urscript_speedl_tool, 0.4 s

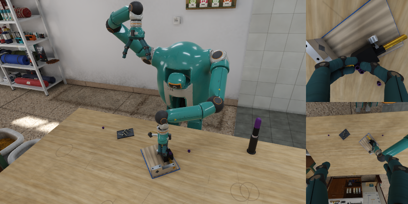R -121 364 1059, -10 96 -24, 92 0 -38, 126, tips 0 -75 146, 12 74 147, -12 74 147. L -8 840 814, -1 100 -3, 29 3 96, 7, tips 0 15 130, 12 -7 130, -12 -12 131. Base. Camera 906, -5 53 85, 100 9 0

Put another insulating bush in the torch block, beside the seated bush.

speedl(in_tool([0.000, 0.000, 0.000, 0.00, 0.00, 0.00]), a=5) # right
rq_move(0) # right
set_thumb([0.000, 0.000, 0.000]) # right
set_index([0.000, 0.000, 0.000]) # right
set_middle([0.000, 0.000, 0.000]) # right
speedl(in_tool([0.001, 0.000, 0.020, -0.01, 0.00, -0.01]), a=5) # left
rq_move(255) # left
set_thumb([0.000, 0.000, 0.000]) # left
set_index([0.000, 0.000, 0.000]) # left
set_middle([0.000, 0.000, 0.000]) # left
set_base([0.000, 0.000, 0.000])
